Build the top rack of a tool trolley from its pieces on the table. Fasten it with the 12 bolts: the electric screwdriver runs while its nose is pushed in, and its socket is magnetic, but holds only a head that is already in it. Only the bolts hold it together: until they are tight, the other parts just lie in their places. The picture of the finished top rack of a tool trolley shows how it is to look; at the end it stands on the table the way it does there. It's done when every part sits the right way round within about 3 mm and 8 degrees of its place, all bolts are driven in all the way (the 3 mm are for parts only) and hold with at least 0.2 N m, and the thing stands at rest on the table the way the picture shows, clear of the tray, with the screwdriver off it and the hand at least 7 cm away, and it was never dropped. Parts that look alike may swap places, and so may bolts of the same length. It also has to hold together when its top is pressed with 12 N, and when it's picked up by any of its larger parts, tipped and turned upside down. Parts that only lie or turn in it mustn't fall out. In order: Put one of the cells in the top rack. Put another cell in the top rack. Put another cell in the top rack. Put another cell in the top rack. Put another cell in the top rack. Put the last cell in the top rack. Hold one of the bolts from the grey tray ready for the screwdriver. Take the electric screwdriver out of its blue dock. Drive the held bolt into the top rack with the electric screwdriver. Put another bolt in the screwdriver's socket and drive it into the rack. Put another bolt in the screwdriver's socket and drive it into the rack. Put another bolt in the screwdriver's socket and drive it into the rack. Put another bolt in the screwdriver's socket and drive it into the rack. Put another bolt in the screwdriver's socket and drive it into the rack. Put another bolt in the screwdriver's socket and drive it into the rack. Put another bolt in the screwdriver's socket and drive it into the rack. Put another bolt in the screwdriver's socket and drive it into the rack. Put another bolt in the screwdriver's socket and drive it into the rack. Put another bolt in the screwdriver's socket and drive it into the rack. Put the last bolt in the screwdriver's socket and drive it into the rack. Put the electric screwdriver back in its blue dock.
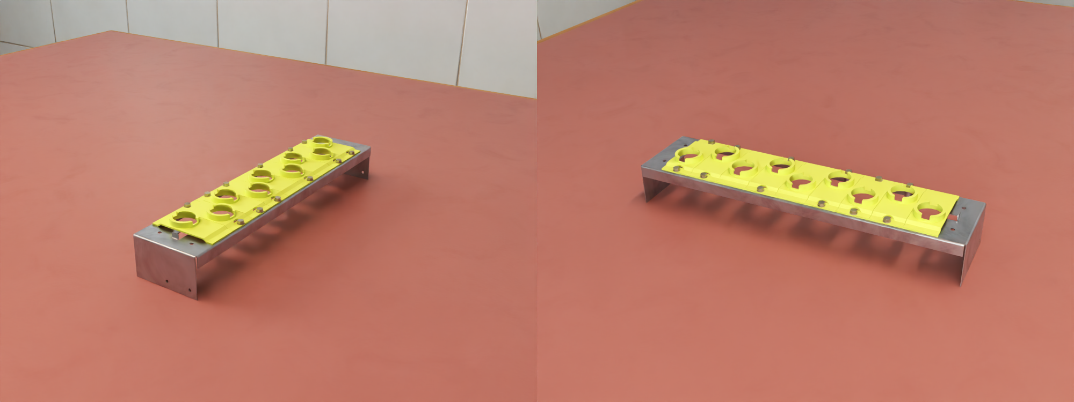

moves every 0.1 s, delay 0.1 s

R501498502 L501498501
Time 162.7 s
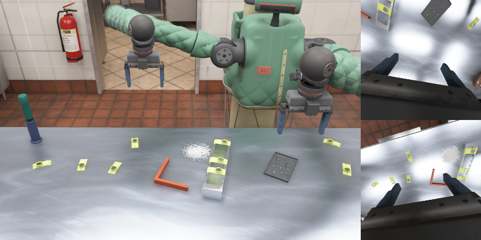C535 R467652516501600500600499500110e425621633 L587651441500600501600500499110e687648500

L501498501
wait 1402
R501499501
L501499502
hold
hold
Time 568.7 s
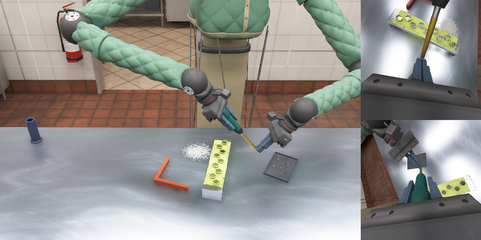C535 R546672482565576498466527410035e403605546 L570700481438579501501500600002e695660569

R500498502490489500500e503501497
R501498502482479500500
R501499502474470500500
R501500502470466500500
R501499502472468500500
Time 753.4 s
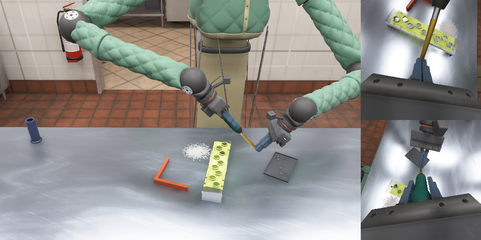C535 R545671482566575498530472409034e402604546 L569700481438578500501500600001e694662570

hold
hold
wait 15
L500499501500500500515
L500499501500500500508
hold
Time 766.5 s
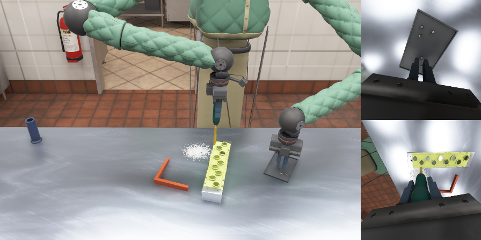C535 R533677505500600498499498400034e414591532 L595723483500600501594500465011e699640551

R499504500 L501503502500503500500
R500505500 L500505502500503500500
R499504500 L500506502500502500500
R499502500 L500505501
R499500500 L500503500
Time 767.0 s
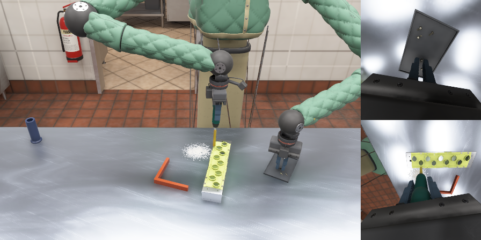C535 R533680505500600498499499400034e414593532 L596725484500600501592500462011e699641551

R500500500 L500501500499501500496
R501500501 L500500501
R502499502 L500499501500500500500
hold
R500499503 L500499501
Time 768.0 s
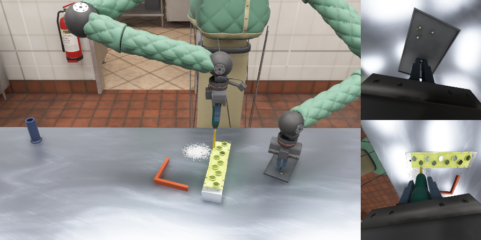C535 R533681505500600499499499400034e414593532 L596726483500600501592500461007e699641551

R501498500
hold
R501498501499500500500
R501500502
R500502502
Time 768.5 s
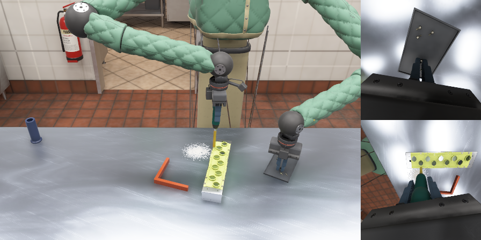C535 R533681505500600499499499400034e414593532 L596726483500600500592500461007e699641551

hold
hold
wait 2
R500501501
hold
hold
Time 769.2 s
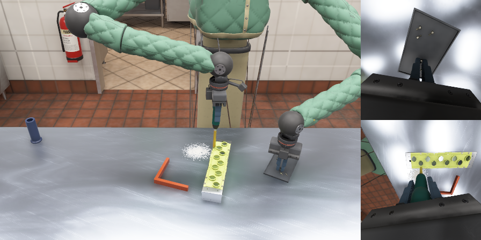C535 R533681505500600498499498400034e414593532 L596726483500600501592500461007e699641551

hold
hold
hold
hold
hold
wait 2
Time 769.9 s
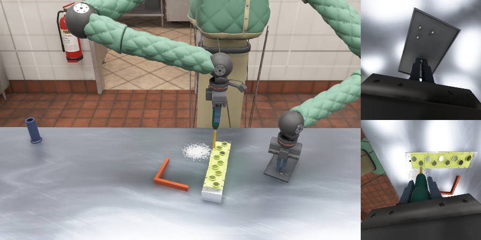C535 R533682505500600498499498400034e414594532 L596726483500600500592500461007e699641551

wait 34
R500496501
R500494501
R500493501 L501499503
R500494502 L502499505e499498498
R500497502
R501499502 L501499503500500500504
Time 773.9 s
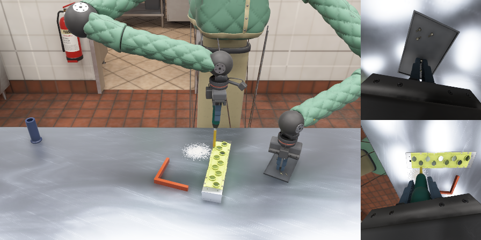C535 R533680505500600498499498400034e414593532 L596726484500600500592500461007e700640551

R500500502
R499499502
R498499501
R498499500
R499498499
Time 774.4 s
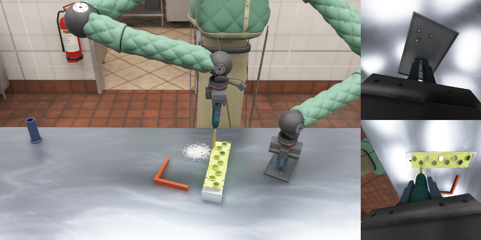C535 R533681505501600498499498400034e414593532 L596726485500600501592500461011e700641552

R501498499
hold
R501499501
R501499502
R500499503
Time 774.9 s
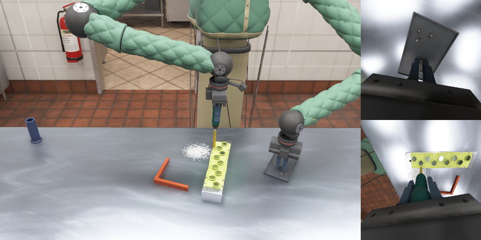C535 R533681505500600499499499400034e414593532 L596726485500600501592500461011e700641552

R499498502 L500498501
hold
R499499501
R500501501
R500501501
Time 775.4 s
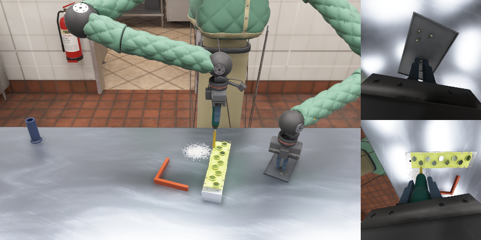C535 R533681505501600498499498400034e414594532 L596726485500600501592500461011e700640552

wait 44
R500499501
R500501501 L500499500
R500503500 L499499498500499500500
R500503500 L498499497
R500503500 L498499497500498500500
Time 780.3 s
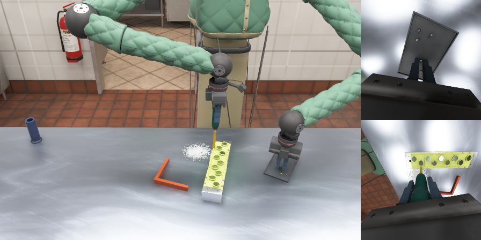C535 R533682505500600498499498400034e414594532 L596726484500600501592500462011e699641551

L498499497
hold
R500501501 L499499500
L500499501500500500490
hold
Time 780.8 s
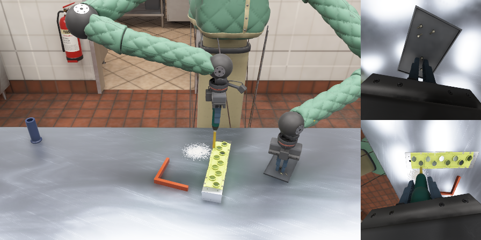C535 R533683505500600499499499400034e414594532 L595726483500600501593501464011e698641551

hold
R500502501
hold
hold
hold
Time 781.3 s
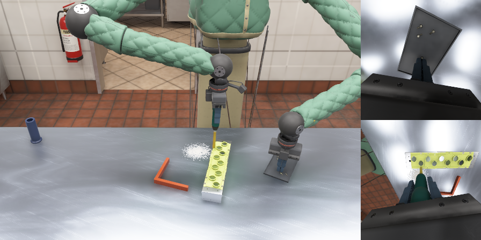C535 R533683505500600499499499400034e414594532 L595726483500600501593501464002e698641551

hold
hold
hold
R500502502
hold
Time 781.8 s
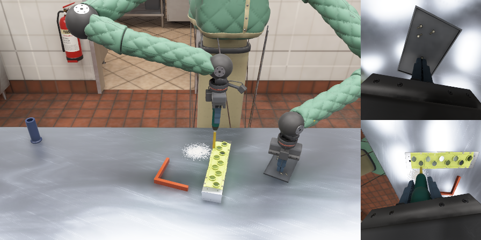C535 R533683505500600499499499400034e414595532 L595726483500600501593501464002e698641551

hold
R501502501
hold
hold
R500501500
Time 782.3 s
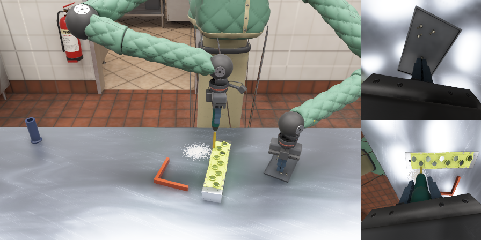C535 R533683505500600498499498400034e415595532 L595726483500600501593501464002e698641551

hold
hold
hold
hold
R500502501
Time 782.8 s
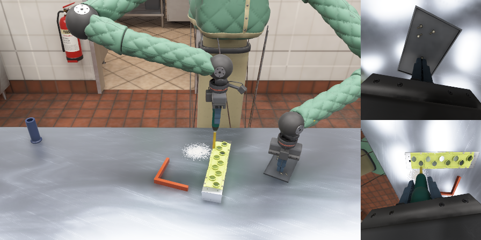C535 R533683505500600499499499400034e415595532 L595726483500600501593501464002e698641551

hold
hold
hold
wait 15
R500500501 L500497501
Re503499497 L500496501
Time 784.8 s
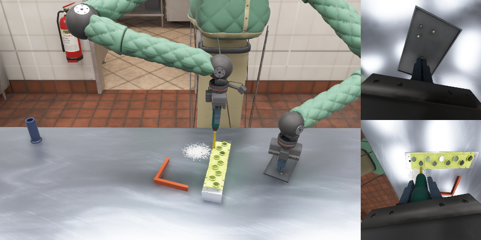C535 R533683505500600499499499400034e414595532 L595726483500600501593501464002e698641551

R501499504497500500500 L498491501500497501500
R502499506495500501500 L496487501500494502500
R503499510492500502500 L494483500500487504500
R503500513489500502500 L491482500501481507500
R504502517487500503500 L488482501502474509500e500507507
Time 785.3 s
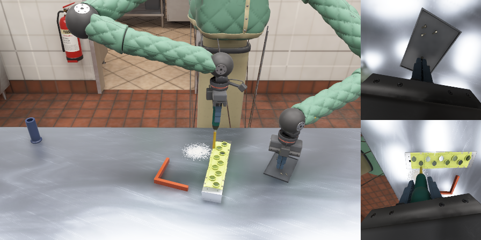C535 R534683507498600490499490400034e415594531 L594721483496600501597504476002e700642552

R504503519487500503500 L487481501503468511500
R504504519487500503500 L486484501505466511500
R504504518488500503500 L485486501507467512500
R504504517490500502500 L483486501508467512500
R503503515491500502500 L483486500509467511500e494514509
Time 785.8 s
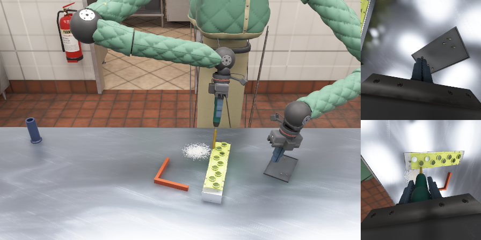C535 R535684515492593465500465406034e420600529 L587713483475597501592523533002e700648559

R502500512494500501500 L483487500510468511500
R502496509496500500500 L483487500512468511500
R501490504498500499500 L483487501513468512500
R500484500501501496500 L483486501514468512500
R499479493504502492500 L483486500516469512500
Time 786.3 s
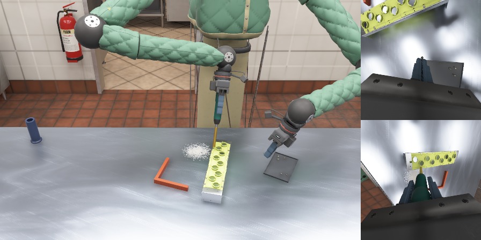C535 R536684519491590457501457410034e421602529 L579707482458591501558526577002e698654564

R498477488506503488500e475483515 L484486499517471511500e488514506
R499477481507504484500 L484487500517474510500
R500478477508505481500 L487488500515478509500
R501482474509506480500 L491491501511484507500
R502484473509506481500 L495493500507490504500
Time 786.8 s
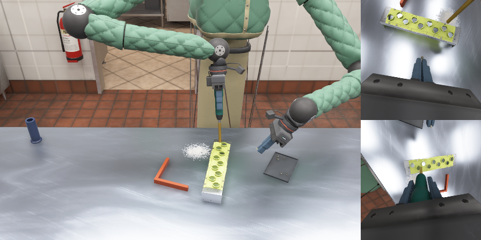C535 R536673510512594469485471406034e406595539 L571701481440580501507504600002e694662570

R503488471510506481500e483495516 L498496501503495502500
R503491471511505481500
R504493472511505481500
R505494472511505481500 L500499501
R507495472512505481500
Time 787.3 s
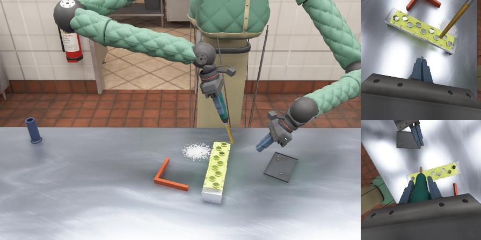C535 R538669496541590484470497405034e399595547 L570700481438578500501500600002e694663571

R507495473512505482500
R507496477510504485500
R505497481509503488500
R504498487506502492500
R503498492504502495500e506506495
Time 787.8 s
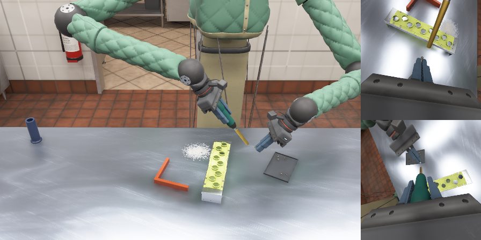C535 R541668483563578497466524409034e400600548 L570700481438578500501500600002e693663571

hold
hold
hold
hold
hold
hold
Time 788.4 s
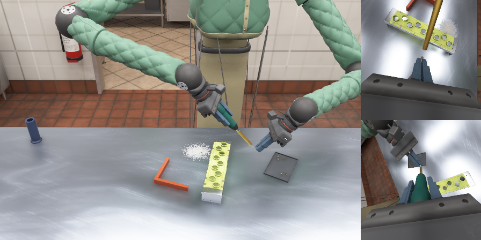C535 R541668482565576498466527410034e400600547 L570700481438578500501500600002e694663571

R501498501500500499500
hold
hold
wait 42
R503499501
R505501501
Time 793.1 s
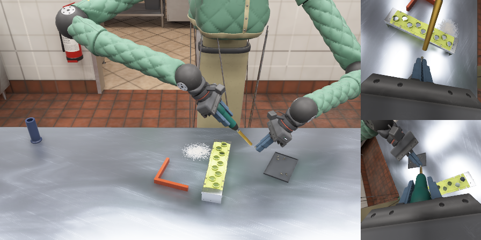C535 R542668482566575498466527410034e400600548 L570700481438578500501500600002e694663571

R508503501
R509503501
R508503501 L501498501
R506502501
R504502501
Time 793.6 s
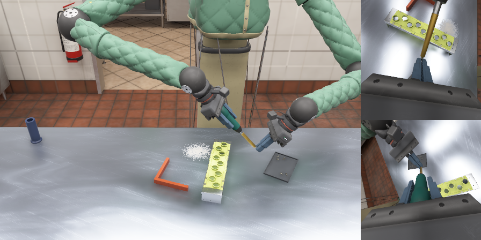C535 R545671482566576498466527410034e403602545 L570700481438578500501500600002e694663571

R504502501
R505503501
R505503501
hold
hold
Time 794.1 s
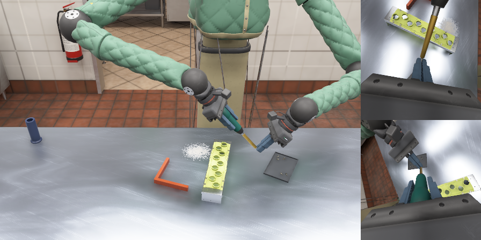C535 R547672481566575499467528410034e404603545 L571700481438579500500500600002e694663571

R501500502
R501499502498499500500
R500499502491491500500
R501499502482481501500
R501499502475472501500
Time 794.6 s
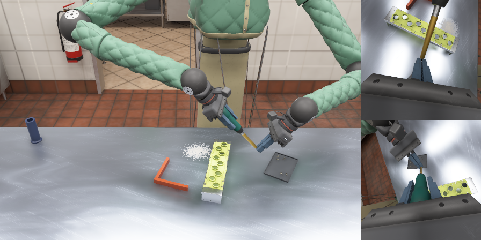C535 R546671482566575498478517404034e403603545 L570700481438579500500500600002e694663571

R501500502470467501500e505504497
R501500502471467500500
R500499502475472500500
R500499502483481501500
R499497502491491500500
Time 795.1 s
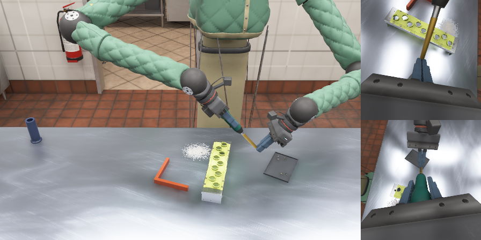C535 R546671482567575499527474407034e403604546 L570700481438578500501500600001e694663571

hold
hold
hold
hold
hold
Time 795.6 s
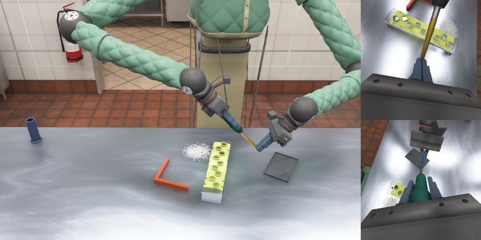C535 R546671482567575499529472409034e403605546 L570699481438578500501500600002e694663571

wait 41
R500497501
hold
R500496501
hold
hold
hold
hold
hold
hold
hold
hold
hold
R500497501499500500500
hold
hold
hold
hold
hold
hold
hold
hold
hold
hold
hold
hold
L501500501500500499515
L501500501500500499508
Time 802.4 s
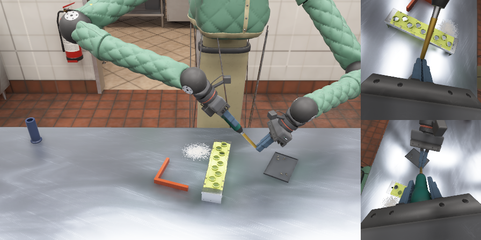C535 R546671482566575498530472409034e403604546 L570699481437578500501500600002e694663571

L500499501500500500500
hold
hold
R500498501
R500497501 L501498501
R499496502 L503497501
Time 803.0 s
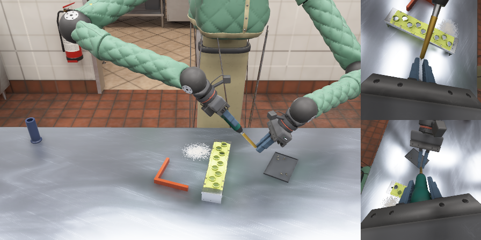C535 R546671482566575498529471409034e402604546 L570700481438578500501500600010e694663571

R498495502501500501500 L506497501
R497494503501501502500 L509497503499501500500
R497493504502502505500 L513499505497503499500
R497494506503504509500 L518504508494508497500
R499494508504506512500 L520508510490514496500
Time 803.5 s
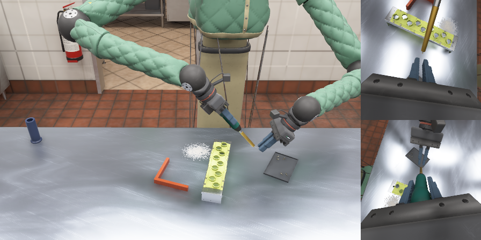C535 R544669483563578498529475408034e402601545 L574699482439579500504503600010e698661573

R501496510505508515500e515483479 L518510511485521494500
R502498511505509517500 L516510510482526492500
R502500511505510518500 L514509509481531491500
R503502511505510518500 L514507508482532491500
R504503511504510518500 L513507508483532491500e507485488
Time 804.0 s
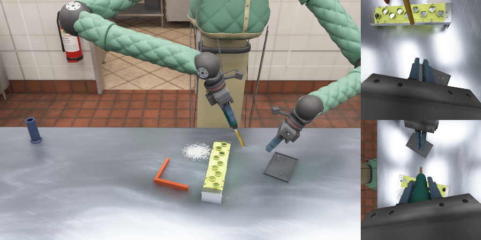C535 R544669488538592498519490402034e410593535 L582705487449586501546526585010e704655572

R504505511503510518500 L513507508483533491500
R504508511502510518500 L513507508484533491500
R504510510502510517500 L513506509485534491500
R504511509501508514500 L513507509487535491500
R502510507501506509500 L513507508488535491500
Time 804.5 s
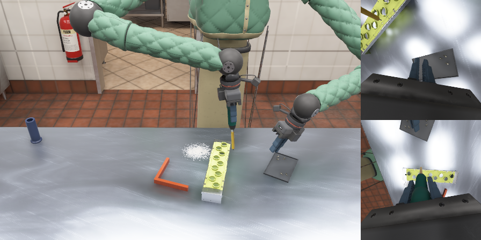C535 R546673492508600499503498400034e424590524 L589709491464593500588533533010e709647568

R500507505500503505500e514501491 L512508508489535491500
R499504504500501503500 L511507507490536490500e500486485
L511508508491536490500
L511507507492536491500
L511509508494537491500
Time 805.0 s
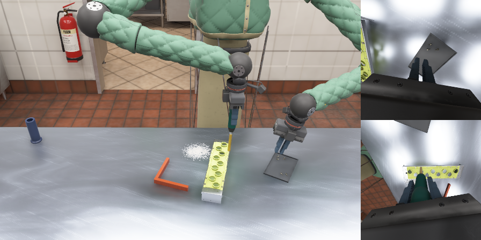C535 R547677494500600499499499400034e428590521 L596714494481598500593518469010e711640564

L510508507495536491500
L510509506496536491500
L509510506497533491500e495491485
L508509505498527493500
L506507505499521495500
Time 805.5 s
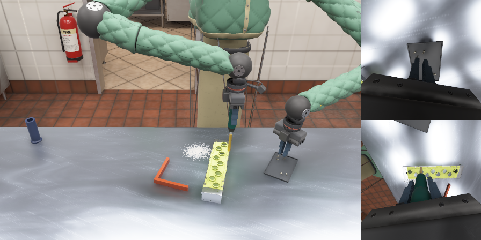C535 R547677494500600499499499400034e428590521 L601719497496600500558502419010e710635558

L505506504500513496500
L502503502500506498500
hold
hold
hold
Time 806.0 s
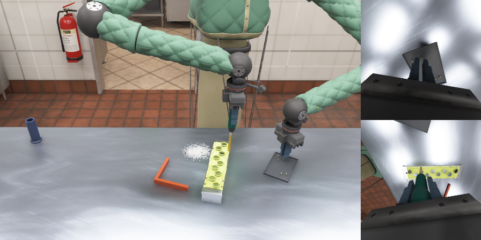C535 R547677494500600499499499400034e428590521 L603722498500600500544500410010e710634557

hold
hold
hold
hold
hold
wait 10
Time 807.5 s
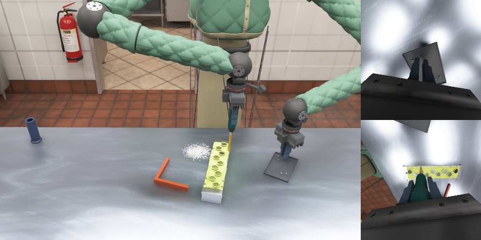C535 R547677494500600499499499400034e428590521 L603722498500600500544500410010e710634557

hold
hold
hold
hold
hold
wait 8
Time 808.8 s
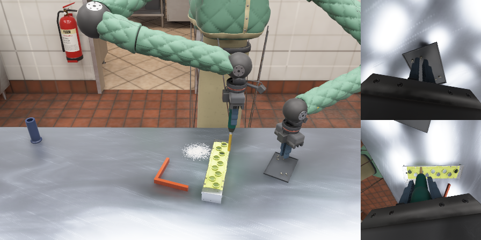C535 R547677494500600499499499400034e428590521 L603722498500600500544500410010e710634557

hold
hold
hold
hold
hold
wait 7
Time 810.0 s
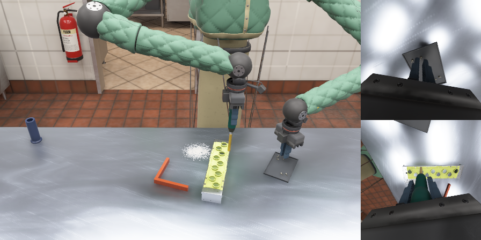C535 R547677494500600499499499400034e428590521 L603722498500600500544500410010e710634557

hold
hold
hold
hold
hold
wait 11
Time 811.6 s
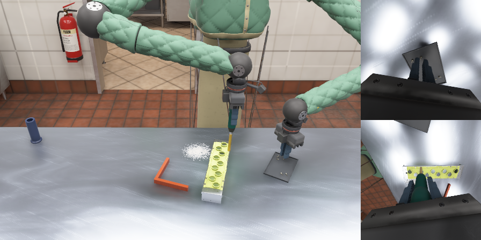C535 R547677494500600499499499400034e428590521 L603722498500600500544500410010e710634557

hold
hold
hold
hold
hold
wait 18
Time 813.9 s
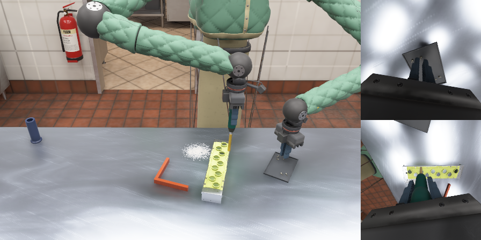C535 R547677494500600499499499400034e428590521 L603722498500600500544500410010e710634557

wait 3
R499499501 L500500501500499500500
R498501501 L500502501500498500500
R497503501 L500504502500496500500
R497505501 L499505502500495500500
R498505500 L499506502500495500500
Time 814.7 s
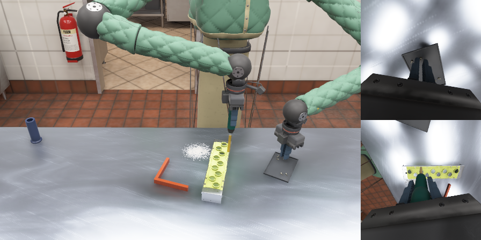C535 R546679494500600499499499400034e427591522 L603724498500600500549500413010e710636558

R498503500 L499506502
R498502500 L499504501
R499501500 L499502501
L499500501500500500503
R501499501 L500500501500500500503
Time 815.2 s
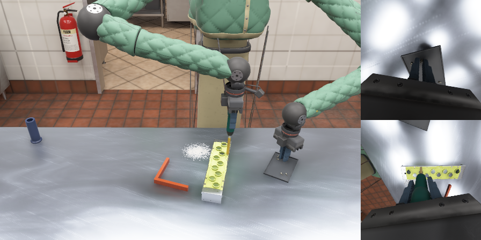C535 R546681493500600499499499400034e427592522 L603726499500600500551500414010e709637559

R500499503 L500499500500500500503
R499499503 L500499501500500500495
R498499503
R497499502 L499499501
R497499501500500500500
